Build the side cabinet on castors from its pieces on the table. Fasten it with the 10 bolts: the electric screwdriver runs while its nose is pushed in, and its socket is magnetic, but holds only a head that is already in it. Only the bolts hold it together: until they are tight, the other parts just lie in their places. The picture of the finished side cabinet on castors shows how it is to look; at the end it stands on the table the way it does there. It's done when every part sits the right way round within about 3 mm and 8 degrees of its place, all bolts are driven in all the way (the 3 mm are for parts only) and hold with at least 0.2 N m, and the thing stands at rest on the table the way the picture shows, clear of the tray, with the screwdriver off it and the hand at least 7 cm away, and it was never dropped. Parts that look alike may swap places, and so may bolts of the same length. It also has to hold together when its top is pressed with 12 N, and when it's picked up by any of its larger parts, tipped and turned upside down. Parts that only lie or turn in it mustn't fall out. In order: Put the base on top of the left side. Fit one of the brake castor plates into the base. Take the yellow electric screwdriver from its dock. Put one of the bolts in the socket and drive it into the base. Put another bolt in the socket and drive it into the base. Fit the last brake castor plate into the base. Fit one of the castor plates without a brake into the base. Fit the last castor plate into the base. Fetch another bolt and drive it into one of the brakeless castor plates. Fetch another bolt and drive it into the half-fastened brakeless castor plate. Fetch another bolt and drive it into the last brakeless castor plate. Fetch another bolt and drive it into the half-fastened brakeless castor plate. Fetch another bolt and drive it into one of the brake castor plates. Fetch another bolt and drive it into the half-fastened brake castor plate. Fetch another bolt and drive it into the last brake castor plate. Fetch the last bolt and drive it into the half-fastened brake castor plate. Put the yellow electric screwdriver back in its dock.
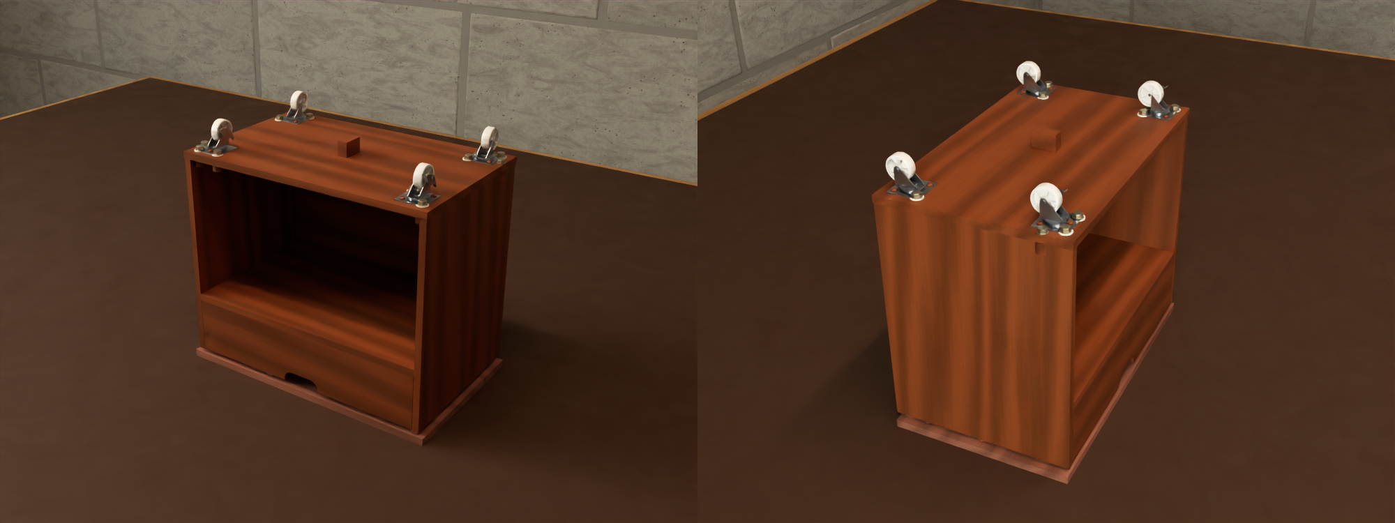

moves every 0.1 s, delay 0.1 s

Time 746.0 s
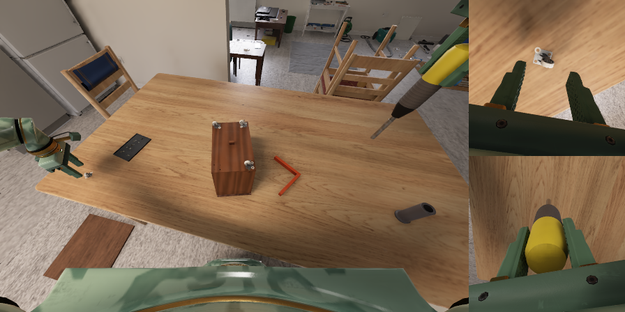C554 R599541329490600498486501599037e631514268 L350639331500600500543500410049e378552272 E500554

L500507499
hold
hold
hold
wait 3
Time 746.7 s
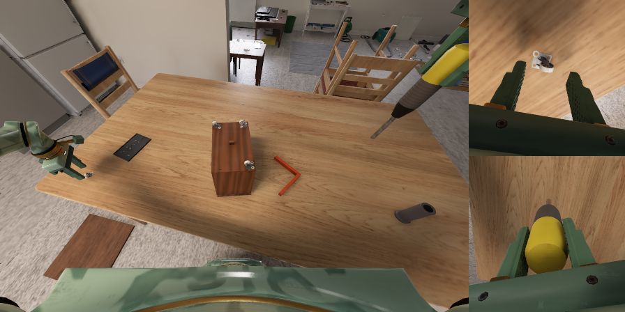C554 R599541329490600498486501599037e631514268 L350641330500600500543500409049e379554272 E500554

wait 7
L500501499500500500497
L500506499
L501511500500501500497
L501512500
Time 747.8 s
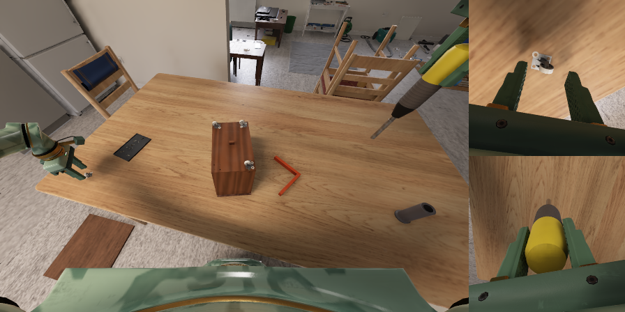C554 R599541329490600498486501599037e631514268 L350643330500600500542500409042e379554273 E500554

L500510499500500500497
L500505499501500500500
L500501499501500500497
hold
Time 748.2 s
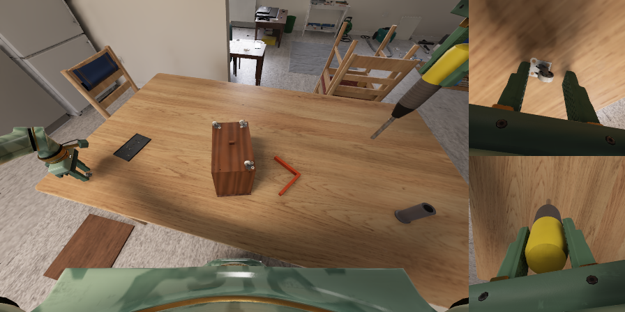C554 R599541329490600498486501599037e631514268 L350646330500600500542500409036e381557274 E500554

L499499500500500500497
hold
L500500499500500500497
hold
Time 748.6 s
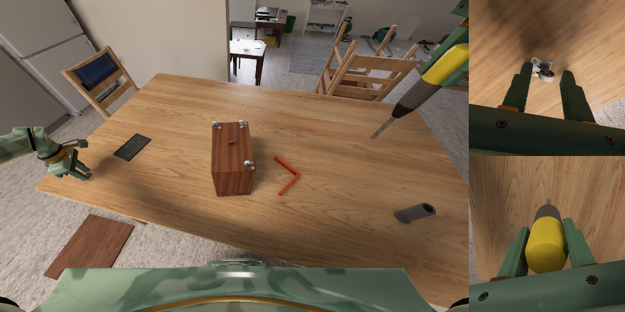C554 R599541329490600498486501599037e631514268 L350646330500600500542500409030e381557274 E500554

L500499499500500500497
L500499500
L500499500500500500497
hold
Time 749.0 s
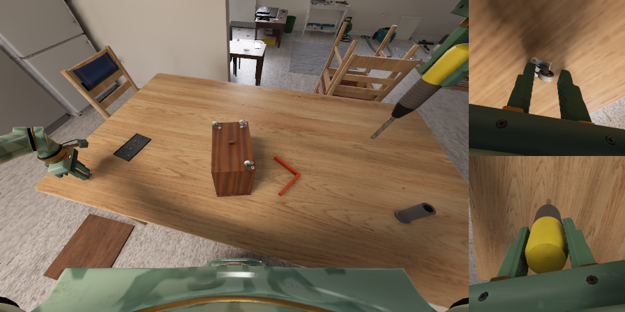C554 R599541329490600498486501599037e631514268 L350646330500600500542500409024e380557274 E500554

L500500499500500500497
hold
L500500500500500500497
L500499500
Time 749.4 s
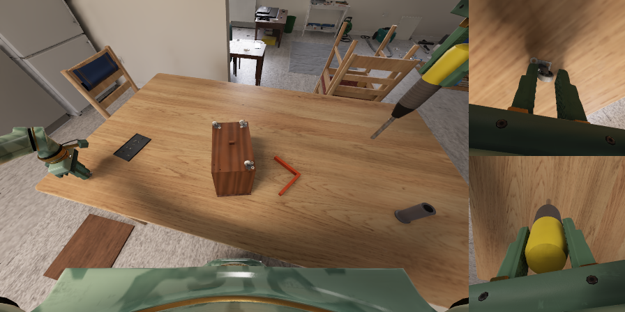C554 R599541329490600498486501599037e631514268 L350646330500600500542500409019e381557274 E500554

L500499499500500500497
hold
L499500500500500500497
hold
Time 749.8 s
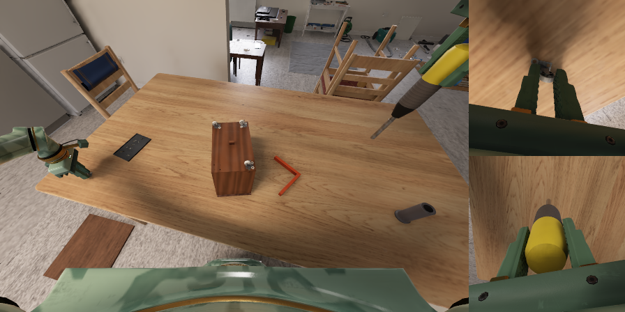C554 R599541329490600498486501599037e631514268 L350646330500600500542500409017e380557274 E500554

hold
L500499499
hold
hold
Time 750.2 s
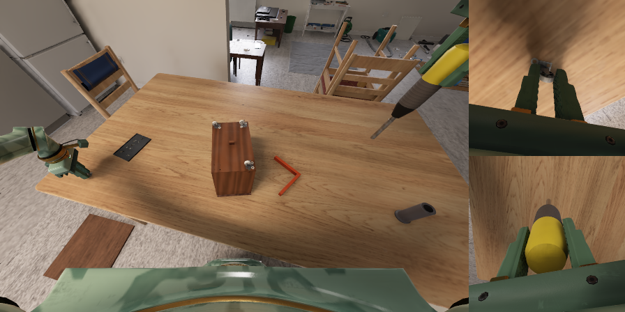C554 R599541329490600498486501599037e631514268 L350646330500600500542500409018e381557274 E500554

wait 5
L500496500
L500490499
L507482498500503500500
L517476497500507500500e486475485
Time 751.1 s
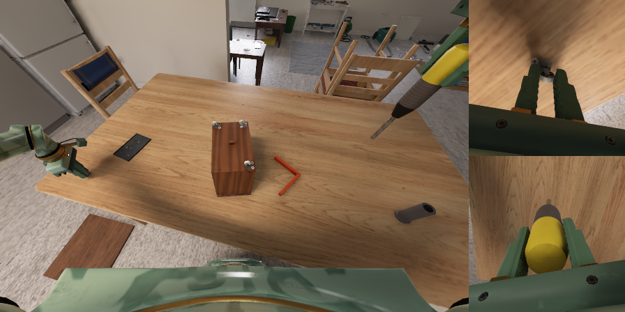C554 R599541329490600498486501599037e631514268 L350644330500600500542500409018e380556273 E500554

L530476496500512500500
L542480495500516499500
L550484494499519499500
L554485492499521499500
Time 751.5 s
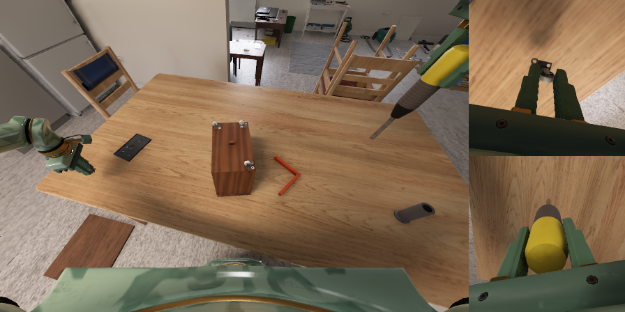C554 R599542329490600498486501599037e631514268 L364635329500600501524501403018e374547266 E500554

L553485492499521499500
L551483493500520499500
L549482493500520499500
L549481493499520499500
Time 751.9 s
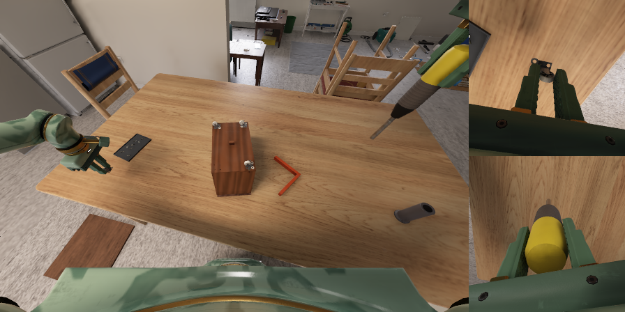C554 R599542329490600498486501599037e631514268 L385628326500600501495501400018e372543262 E500554

L550482493499521499500
L550483493499521500500e504491511
L550482493500520500500
L551481492500520499500
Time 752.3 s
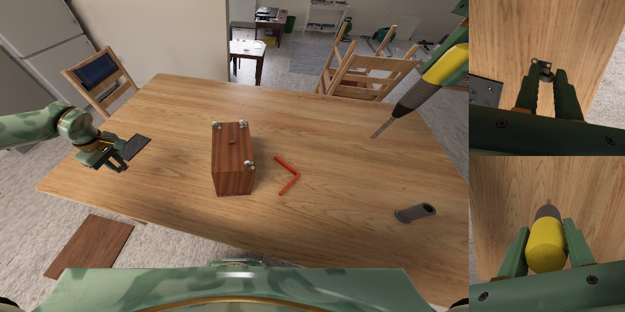C554 R599541329490600498486501599037e631513268 L406620323500600500465500406018e372539264 E500554

L552480493499520499500
L552481494499520499500
L552482495499520500500
L551483494500520499500
